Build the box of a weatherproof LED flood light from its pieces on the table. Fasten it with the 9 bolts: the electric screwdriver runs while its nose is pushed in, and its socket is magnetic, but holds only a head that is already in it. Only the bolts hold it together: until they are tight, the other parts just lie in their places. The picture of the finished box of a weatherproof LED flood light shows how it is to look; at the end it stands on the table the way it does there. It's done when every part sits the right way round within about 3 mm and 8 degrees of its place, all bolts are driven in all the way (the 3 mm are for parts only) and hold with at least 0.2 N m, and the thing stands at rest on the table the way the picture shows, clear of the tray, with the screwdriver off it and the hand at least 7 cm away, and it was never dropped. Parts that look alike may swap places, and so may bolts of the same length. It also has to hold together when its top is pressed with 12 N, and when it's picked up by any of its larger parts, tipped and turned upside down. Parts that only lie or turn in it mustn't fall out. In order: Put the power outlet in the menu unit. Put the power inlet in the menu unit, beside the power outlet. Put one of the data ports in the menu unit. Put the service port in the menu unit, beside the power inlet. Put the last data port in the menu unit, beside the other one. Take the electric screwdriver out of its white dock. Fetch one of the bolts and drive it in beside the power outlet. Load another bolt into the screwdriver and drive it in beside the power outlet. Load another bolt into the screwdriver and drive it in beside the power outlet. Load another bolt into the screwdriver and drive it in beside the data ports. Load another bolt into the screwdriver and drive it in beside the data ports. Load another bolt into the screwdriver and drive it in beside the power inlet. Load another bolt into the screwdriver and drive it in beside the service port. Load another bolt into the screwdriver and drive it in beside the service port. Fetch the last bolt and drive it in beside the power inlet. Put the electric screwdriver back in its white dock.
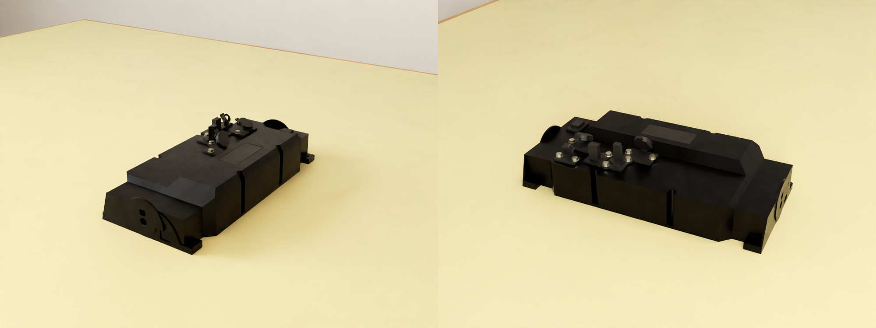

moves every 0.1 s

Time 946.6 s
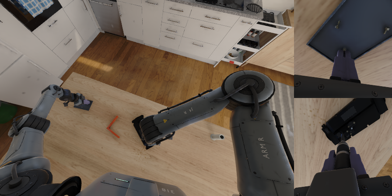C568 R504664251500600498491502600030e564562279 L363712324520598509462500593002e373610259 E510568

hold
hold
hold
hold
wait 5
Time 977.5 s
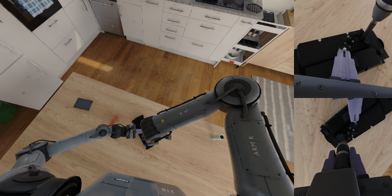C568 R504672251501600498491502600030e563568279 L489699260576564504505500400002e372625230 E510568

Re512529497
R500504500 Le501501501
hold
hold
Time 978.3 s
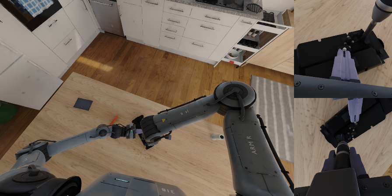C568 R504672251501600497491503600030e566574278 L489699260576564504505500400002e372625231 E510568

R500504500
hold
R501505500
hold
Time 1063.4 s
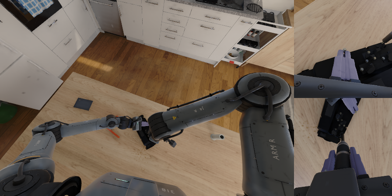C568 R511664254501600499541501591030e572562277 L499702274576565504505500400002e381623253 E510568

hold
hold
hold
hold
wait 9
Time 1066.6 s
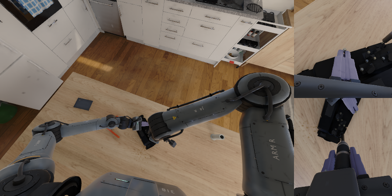C568 R511664254501600499541501591030e572562277 L499702274576565504505500400002e381623253 E510568

hold
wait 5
R500500500
R501504499
R501511498499500501500
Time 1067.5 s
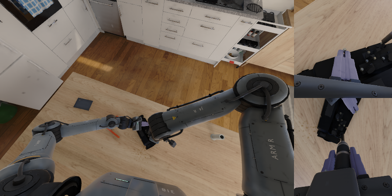C568 R511665254500600499541501591030e572563277 L499702274576565504505500400002e381623253 E510568

R501512497
R502507498
hold
hold
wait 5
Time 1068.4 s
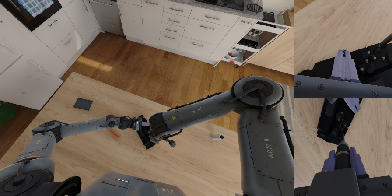C568 R511668253500600498541502591030e573566277 L499702274576565504505500400002e381623253 E510568

hold
hold
hold
hold
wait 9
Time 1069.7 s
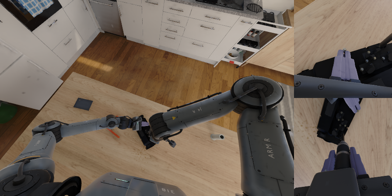C568 R511668253500600498541502591030e573566277 L499702274576565504505500400002e381623253 E510568

hold
hold
hold
hold
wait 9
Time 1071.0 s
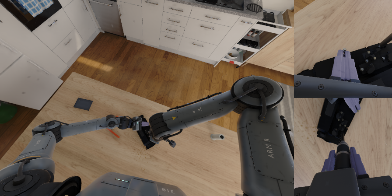C568 R511668253500600498541502591030e573566277 L499702274576565504505500400002e381623253 E510568

hold
R500501500
R500503500
R500503500
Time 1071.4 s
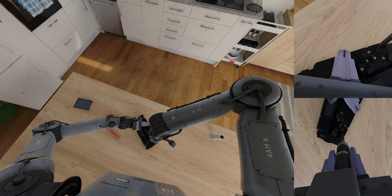C568 R511669253500600498541502591030e573566277 L499702274576565504505500400002e381623253 E510568

hold
hold
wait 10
R500500500
R500501499501500499500
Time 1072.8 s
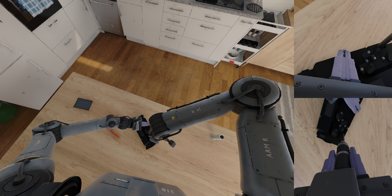C568 R511670253500600498542502591030e573567277 L499702274576565504505500400002e381623253 E510568

R499502499
hold
hold
hold
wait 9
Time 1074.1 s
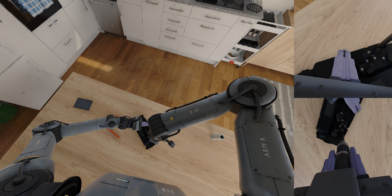C568 R511670253501600499541501591030e572567278 L499702274576565504505500400002e381623253 E510568

R500501500
R500503500
R501504500
R501505500
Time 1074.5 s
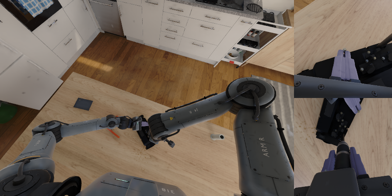C568 R511671253501600499541501591030e572568278 L499702274576565504505500400002e381623253 E510568

hold
hold
hold
R500503500
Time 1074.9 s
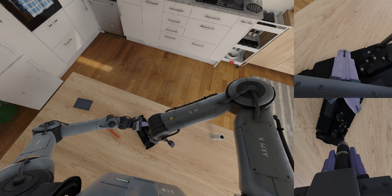C568 R511671253501600498541501591030e572568277 L499702274576565504505500400002e381623253 E510568

R500504500
hold
hold
hold
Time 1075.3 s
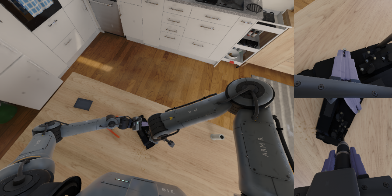C568 R511672253501600498541501591030e571569278 L499702274576565504505500400002e381623253 E510568

hold
hold
Re512529495
Le501499503
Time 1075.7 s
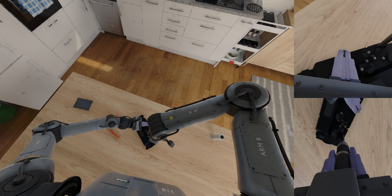C568 R511671253501600498541501591030e573573277 L499702274576565504505500400002e381623253 E510568

R501504499
hold
hold
R501503500
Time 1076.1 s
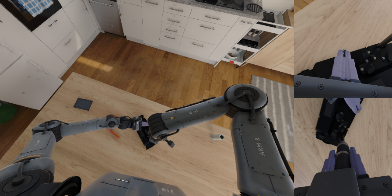C568 R511672253501600499541501591030e574575276 L499702274576565504505500400002e381623254 E510568

R501504500
hold
hold
hold
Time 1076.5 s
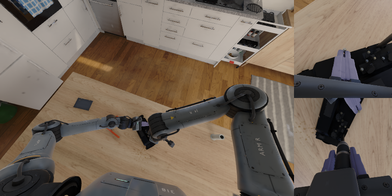C568 R511672253501600498541501591030e575576276 L499702274576565504505500400002e381623254 E510568

R500504500
hold
R501504500
hold
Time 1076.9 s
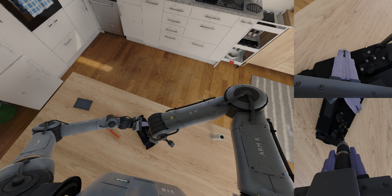C568 R511672253501600498541501591030e574576276 L499702274576565504505500400002e381623254 E510568

R501505499
hold
hold
R500504500
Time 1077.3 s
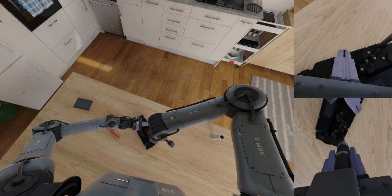C568 R511672253501600499541501591030e575576276 L499702274576565504505500400002e381623254 E510568

hold
hold
hold
hold
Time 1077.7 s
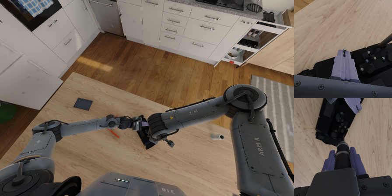C568 R511673253501600498541501591030e574576276 L499702274576565504505500400002e381623254 E510568

hold
R501504500
hold
hold
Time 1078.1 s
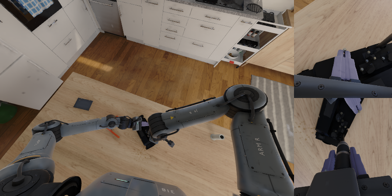C568 R511673253501600498541501591030e575576276 L499702274576565504505500400002e381623254 E510568

hold
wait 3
R500503499
R500502499e496496501
R500499500e496490502
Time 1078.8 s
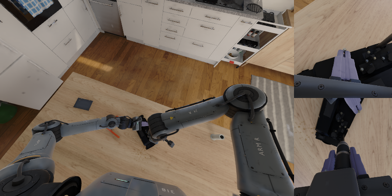C568 R511673253501600499541501591030e574575277 L499702274576565504505500400002e381623254 E510568

R501495500e497487502
R501490500 Le501501500
R501482500
R500479501e499481501
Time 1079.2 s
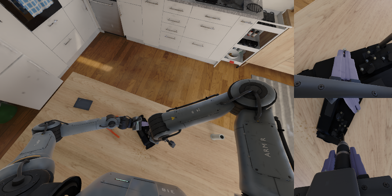C568 R511668253501600499541501591030e574568277 L499702274576565504505500400002e381622254 E510568

R500485500e498483501
R500490500
hold
hold
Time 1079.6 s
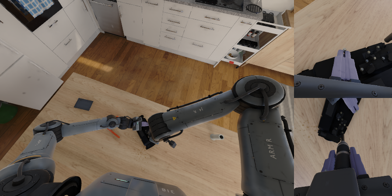C568 R516668257501600499541501591030e579568280 L504706277576565504505500400002e387626257 E510568

hold
R501499500
hold
hold
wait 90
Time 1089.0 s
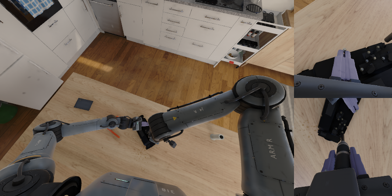C568 R517668257501600499542501591030e579568280 L504706277576565504505500400002e387626257 E510568

R500497499500498500500 L499502500
R501493497500495500500 L499500500
R503486495501489500500 L499495500
R504480493501484501500 L500488499500500500500
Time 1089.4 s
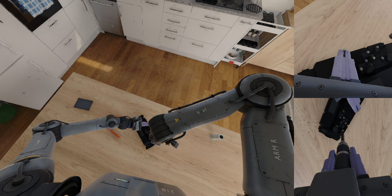C568 R512662252501600499533500594030e574563277 L499702274576565504505500400002e381623254 E510568

R504478493501482501500e502475498 L503481495500500498500
R505478493501483500500e497467497 L506477487500500497500
R504482494500486500500e497472496 L508478477500500496500
R503488495500490500500 L512483468500500494500
